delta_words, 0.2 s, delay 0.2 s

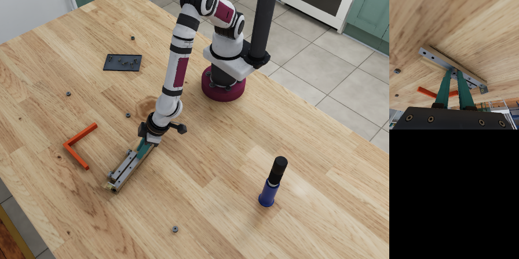R -179 895 578, -44 90 -3, 7 0 -100, 16. Camera 940, 0 80 60, 100 0 0

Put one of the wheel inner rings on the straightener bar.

R down 1 open 15
